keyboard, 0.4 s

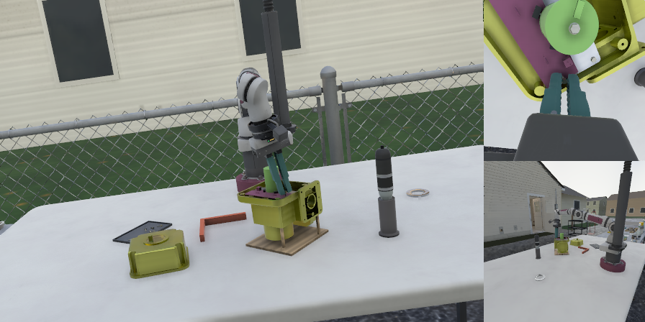R 51 345 1141, 18 98 10, 94 -20 26, 6. Camera 1258, -3 23 97, 99 14 0

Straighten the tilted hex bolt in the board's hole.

> a1 f1 x6
